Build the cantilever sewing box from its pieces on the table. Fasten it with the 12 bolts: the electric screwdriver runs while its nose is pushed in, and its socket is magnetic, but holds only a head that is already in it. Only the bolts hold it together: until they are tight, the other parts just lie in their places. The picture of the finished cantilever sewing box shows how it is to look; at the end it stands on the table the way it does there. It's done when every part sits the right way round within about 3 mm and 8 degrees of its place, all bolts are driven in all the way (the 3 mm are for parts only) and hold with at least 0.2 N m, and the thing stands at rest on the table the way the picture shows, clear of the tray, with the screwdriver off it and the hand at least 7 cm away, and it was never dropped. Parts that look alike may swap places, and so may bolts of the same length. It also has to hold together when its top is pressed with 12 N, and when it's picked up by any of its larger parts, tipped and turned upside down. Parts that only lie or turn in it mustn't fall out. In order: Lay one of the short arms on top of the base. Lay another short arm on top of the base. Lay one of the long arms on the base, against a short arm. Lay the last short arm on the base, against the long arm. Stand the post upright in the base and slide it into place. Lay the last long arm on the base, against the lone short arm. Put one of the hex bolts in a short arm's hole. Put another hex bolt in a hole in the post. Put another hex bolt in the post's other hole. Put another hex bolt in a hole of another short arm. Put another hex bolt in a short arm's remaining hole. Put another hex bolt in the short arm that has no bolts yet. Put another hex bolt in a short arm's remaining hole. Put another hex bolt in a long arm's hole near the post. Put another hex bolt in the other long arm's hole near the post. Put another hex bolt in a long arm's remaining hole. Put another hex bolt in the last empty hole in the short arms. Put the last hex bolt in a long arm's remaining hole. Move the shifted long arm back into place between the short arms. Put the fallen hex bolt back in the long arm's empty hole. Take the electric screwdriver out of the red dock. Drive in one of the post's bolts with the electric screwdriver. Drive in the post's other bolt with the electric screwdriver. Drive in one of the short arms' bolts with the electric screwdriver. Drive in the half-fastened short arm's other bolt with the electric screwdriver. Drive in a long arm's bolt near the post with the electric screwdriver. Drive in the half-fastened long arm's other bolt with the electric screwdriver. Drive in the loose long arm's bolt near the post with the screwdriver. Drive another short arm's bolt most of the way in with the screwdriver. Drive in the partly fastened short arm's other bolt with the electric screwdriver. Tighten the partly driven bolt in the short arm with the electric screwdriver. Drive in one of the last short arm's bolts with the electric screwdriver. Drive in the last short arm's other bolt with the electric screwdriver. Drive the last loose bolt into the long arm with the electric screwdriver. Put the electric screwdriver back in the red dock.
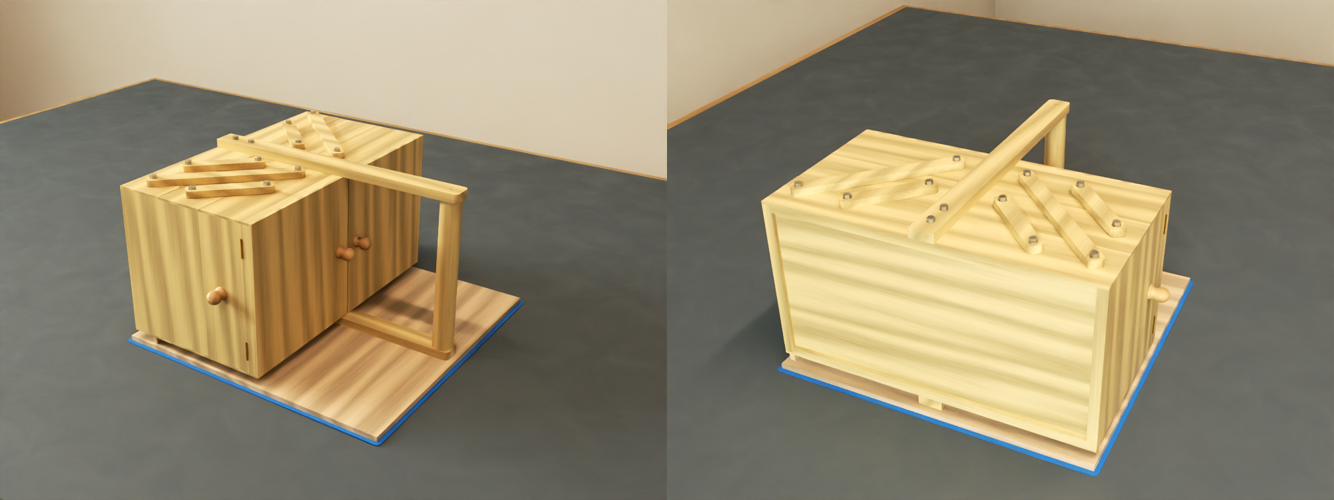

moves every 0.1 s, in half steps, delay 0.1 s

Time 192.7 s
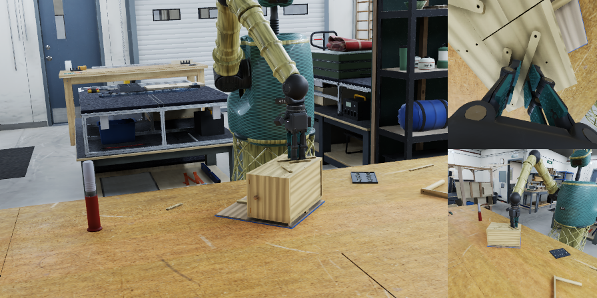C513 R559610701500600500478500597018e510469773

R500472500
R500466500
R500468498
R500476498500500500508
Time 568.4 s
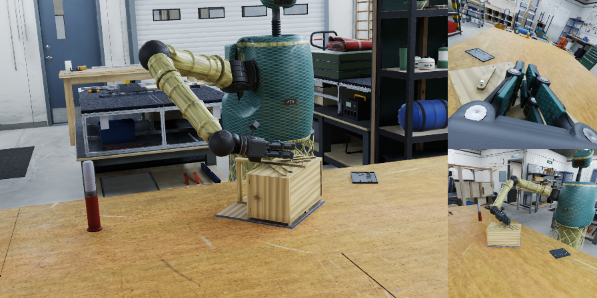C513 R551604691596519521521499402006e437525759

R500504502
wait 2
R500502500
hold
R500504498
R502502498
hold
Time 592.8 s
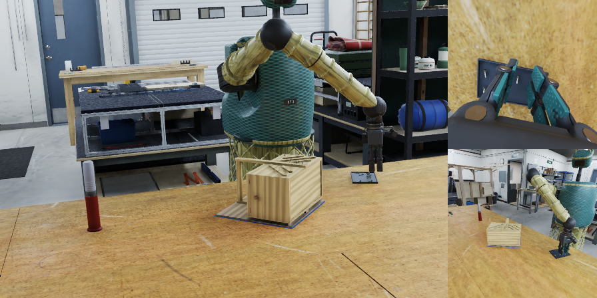C513 R645641764503600500476501403027e549511746

R503514504500492502500
R502510500
R500508500
hold
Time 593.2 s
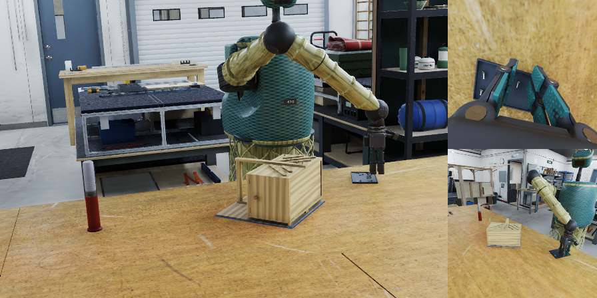C513 R646644765502600500483500401027e552514746

hold
hold
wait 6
Re516478516
Re536452535
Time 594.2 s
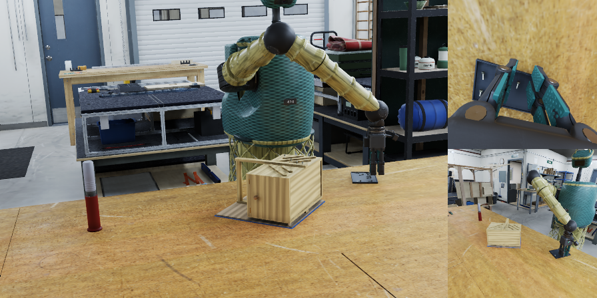C513 R646645765502600500483500401027e552514746

R502498502e547440544
Re546442546
Re546448548
Re546452550
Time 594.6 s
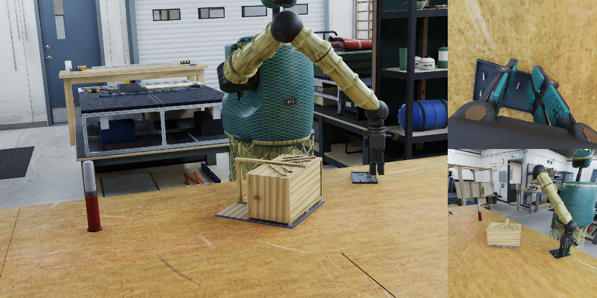C513 R646645765502600500483500401027e560503754

Re546456550
Re539464543
hold
hold
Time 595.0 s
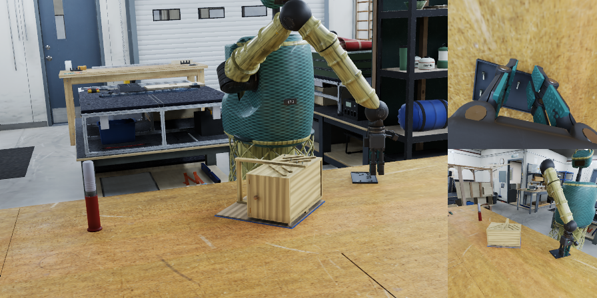C513 R646645765502600500483500401027e569494764

hold
hold
hold
hold
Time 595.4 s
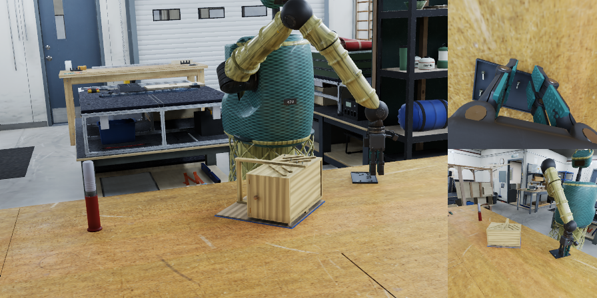C513 R646645765502600500483500401027e570493765

hold
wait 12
R500500500500500500495
R502502500
R502506500500502500486e497508494
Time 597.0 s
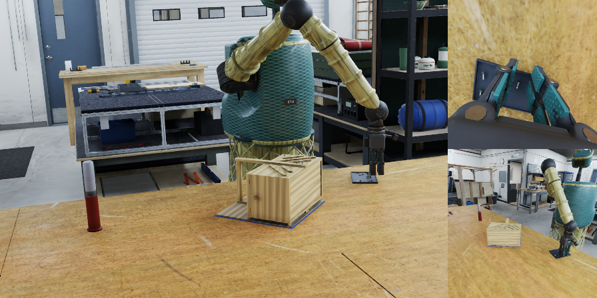C513 R646645765502600500483500401024e570493765

R500508500e494514487
R500510500e492516485
R500510500e492518485
R500510502e492518485
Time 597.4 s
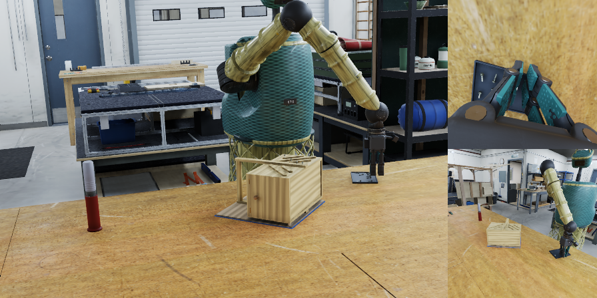C513 R646646765502600500482500402010e569496763

R500510502e492518485
R500510500e492520485
R500510500e490520485
R500506500e490518485
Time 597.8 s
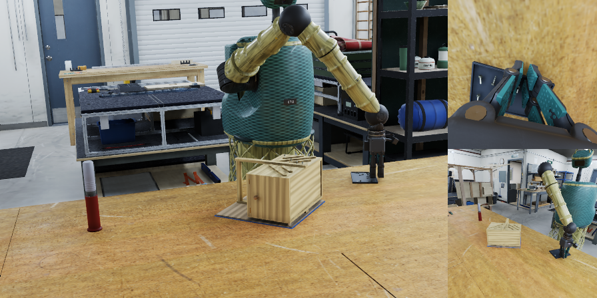C513 R646649765502600500482500402010e567500759

R498506500e488518484
R500506500e488518484
R500506500e488518484
R500500500e503496504
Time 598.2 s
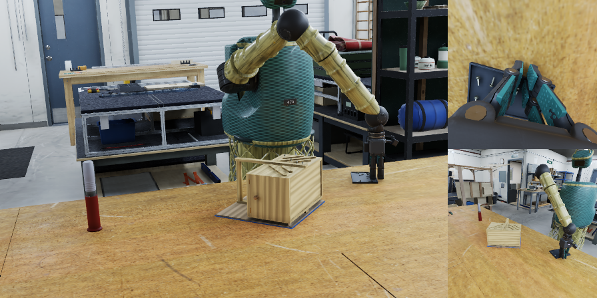C513 R646650765502600500482500402010e565503756

hold
hold
hold
hold
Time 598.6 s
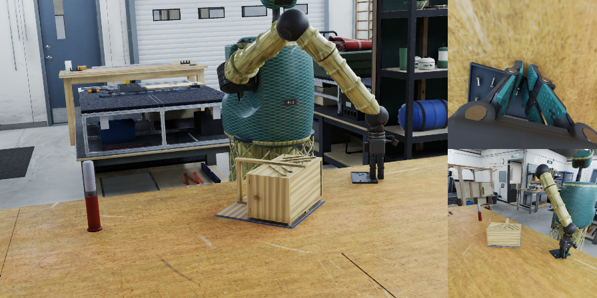C513 R646650765502600500482500402010e565503757

hold
R500500500500500500490
hold
hold
hold
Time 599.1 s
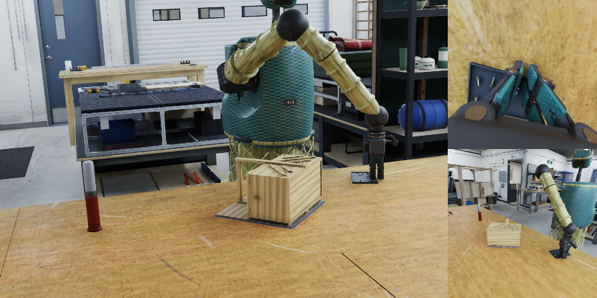C513 R646650765502600500482500402010e565503757

hold
hold
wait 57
R500494500
R500488500
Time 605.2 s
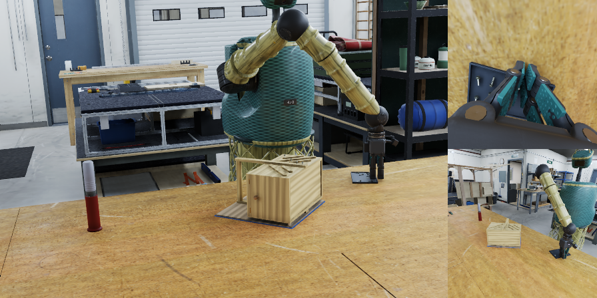C513 R646650765502600500482500402006e565503757

R495476495498502498500
R487468490497502494500
R478458483495504489500
R469452476492504485500
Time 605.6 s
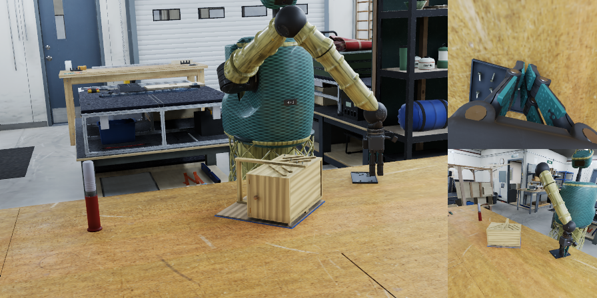C513 R645645764504600499481499402006e562499757

R458448464490504481500
R449448457489506478500
R442452450489506476500
R444456452489506474500
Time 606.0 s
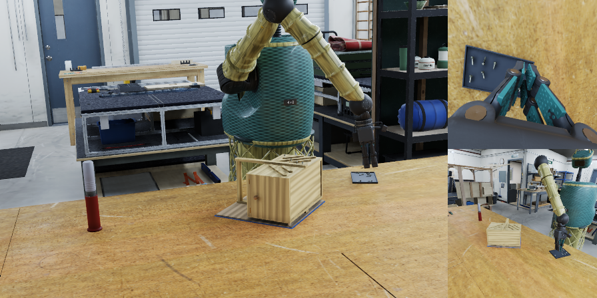C513 R636635757518598491477495403006e551484762

R458468466490506481500
R476480481493504489500e518456547
R486488484495502493500e525470540
R484492484e502482518
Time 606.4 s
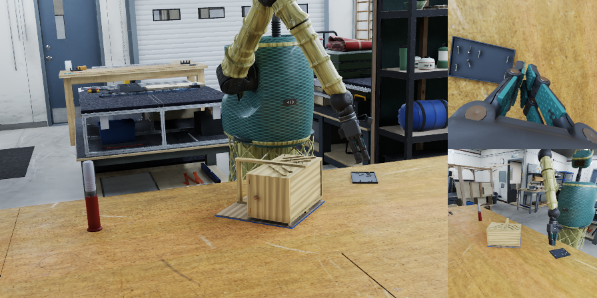C513 R627628749531594484473493404006e549471772

R481490487499502494500e436510463
R482488485497502492500e396530434
R481486479495502489500
R477484479495502489500
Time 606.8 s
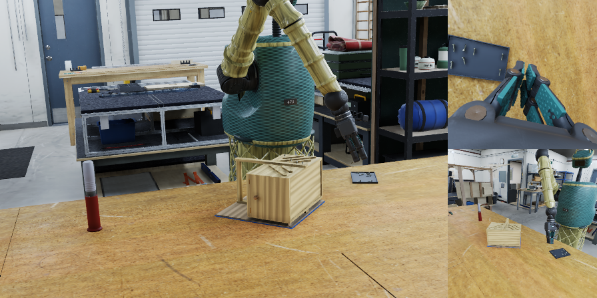C513 R624625746536592482472492404006e539472768

R471474474494504485500
R462472469492504481500
R453470459493504479500
R451468457493504479500
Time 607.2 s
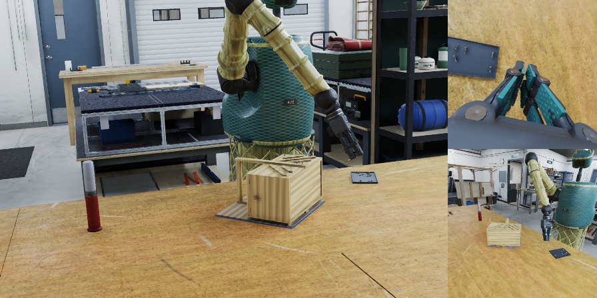C513 R618621740544587477468491406006e514479758

R451462457491504477500
R449460459491504475500
R445460456492506473500
R444460452490506472500
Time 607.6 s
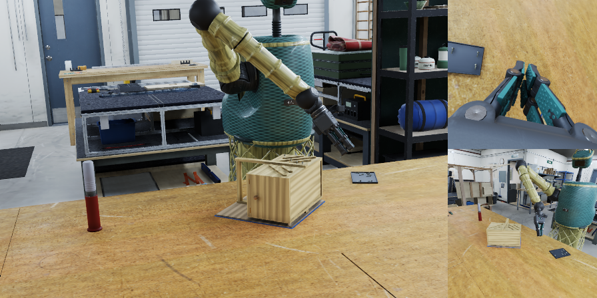C513 R607613731557576470464491407006e481492753

R442460450490504470500
R441458446490504470500
R437460439490504468500
R435464439490504466500
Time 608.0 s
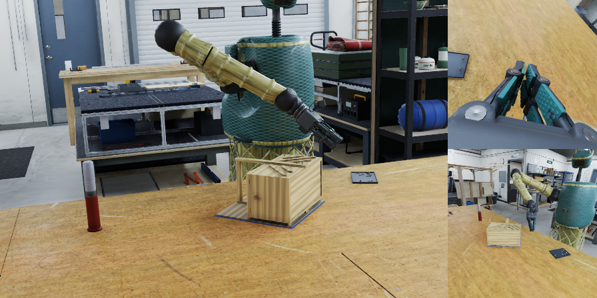C513 R594604720570561463459493409006e450510757

R435470445490504468500
R445480458492502473500
R462490469493502479500
R471496472494502481500
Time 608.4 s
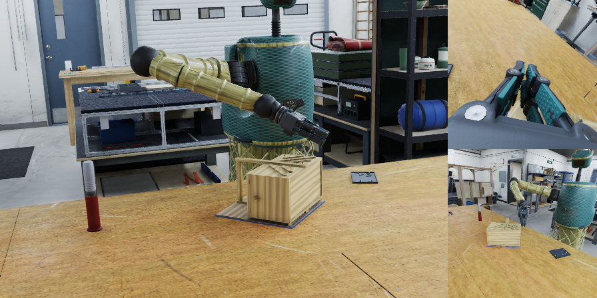C513 R581598709580542458455496411006e426532765

R475496475494500483500
R473498476496500483500
R473500478496500485500
R477502479496502487500
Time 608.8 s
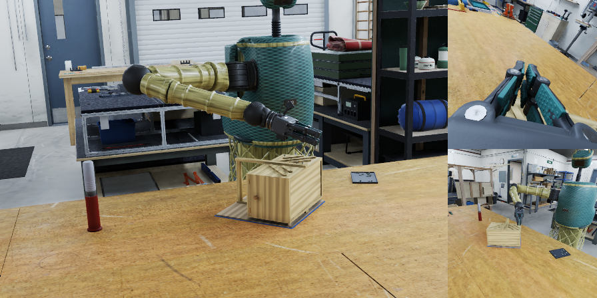C513 R574597703584530456454499411006e417549771

R478504481496502487500
R480506481496500487500
R484508486497500490500
R493508493
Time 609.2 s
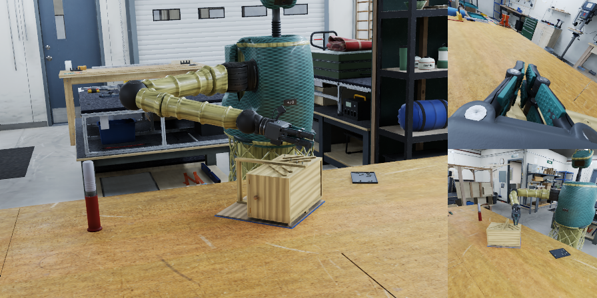C513 R569598699586521454453500412006e412564776

hold
R504500501
hold
hold
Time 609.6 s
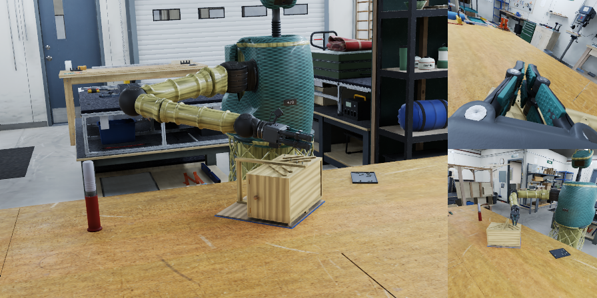C513 R568599698587519454453501412006e412568777

hold
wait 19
R500502500
R498506498
R497510494
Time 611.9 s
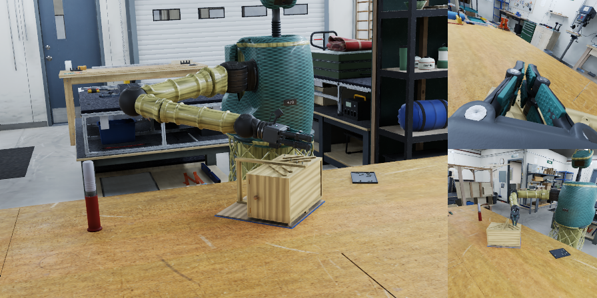C513 R568599698587519454453501412006e412568777

R497514492e499526504
R497516494
R499514496
R500508498
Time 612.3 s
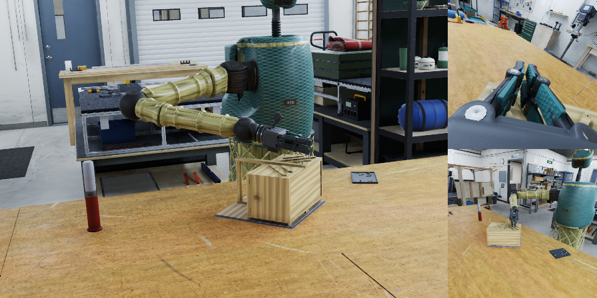C513 R567602696587519454453501412006e412572778

R502504500
hold
hold
hold
hold
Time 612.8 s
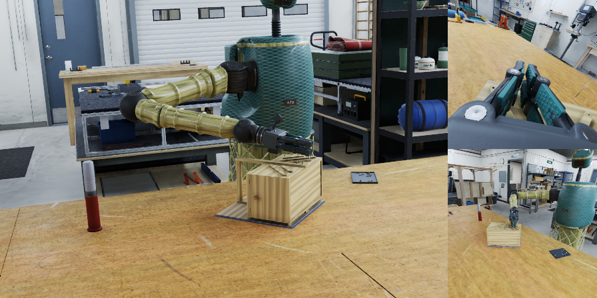C513 R567603696587519454453501412006e412573778

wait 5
R502502500
R502504500
hold
R500502502
R500502502
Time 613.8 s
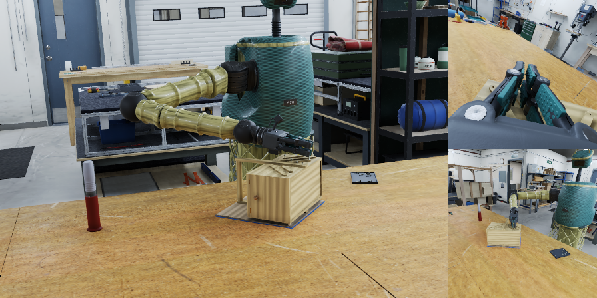C513 R567604696587519454453501412006e412574778

R500502500
R502504500
hold
hold
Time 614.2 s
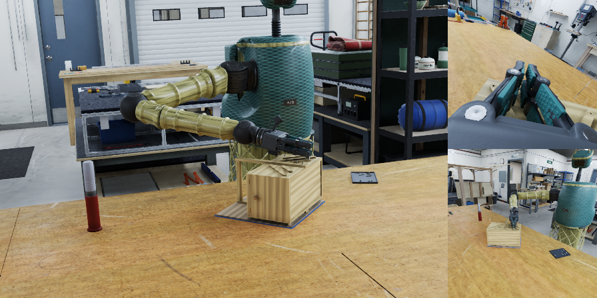C513 R567605696587519454453501412006e412574778

hold
hold
hold
hold
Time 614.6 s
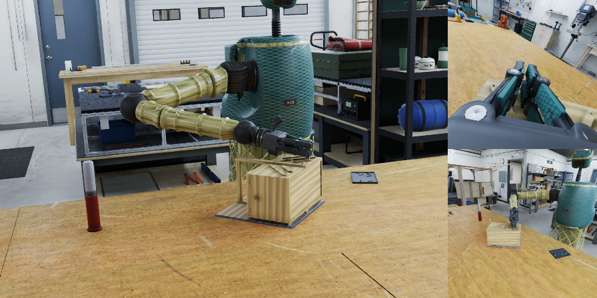C513 R567605696587519454453501412006e412575778

hold
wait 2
R500502500
R500504500
R502506500
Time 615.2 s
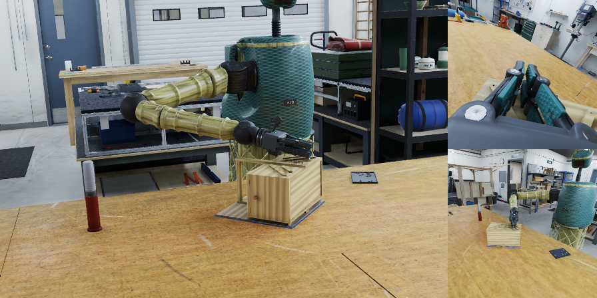C513 R567605696587519454453501412006e412575778

R502506500
R502504500
hold
R502502500500500500500
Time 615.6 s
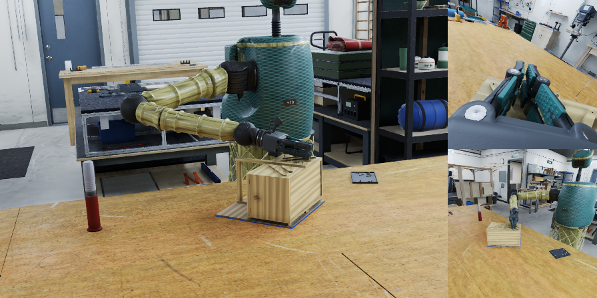C513 R567606696587519454453501412006e412576778

hold
R502502502
hold
hold
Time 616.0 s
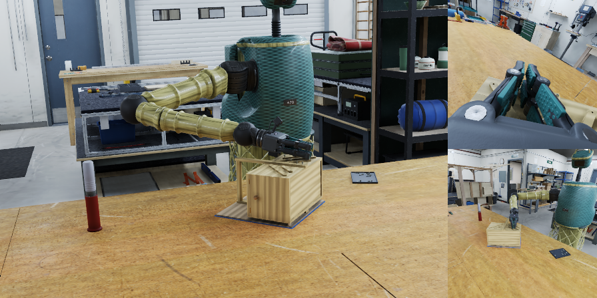C513 R567606696587519454453500412006e412576778

hold
R500502502
hold
R500502500
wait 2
R502502500
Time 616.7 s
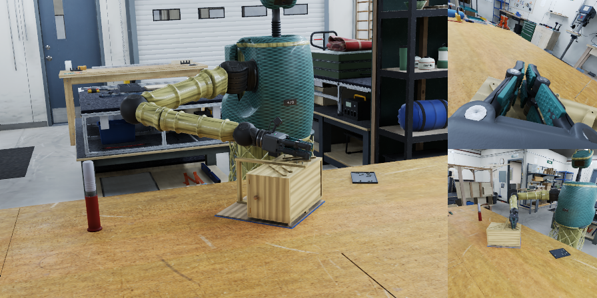C513 R567606696587519454453501412006e412576778

hold
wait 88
R502502500500500500514
R502502500500500500507
hold
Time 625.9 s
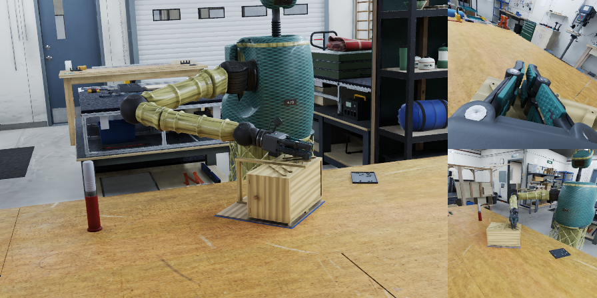C513 R567606696587519454453501412015e412576778

R500500502
hold
hold
R502498500
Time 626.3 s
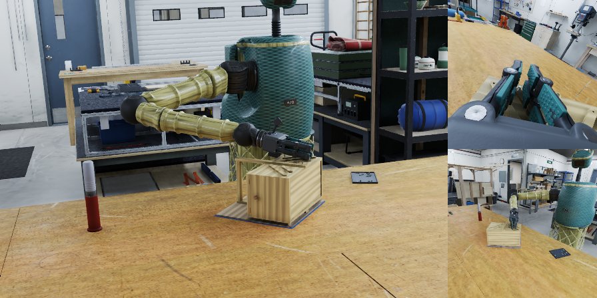C513 R567606696587519454453501412013e412577778

R502494500
R504488501
R510484497501500504500
R521480495503500506500
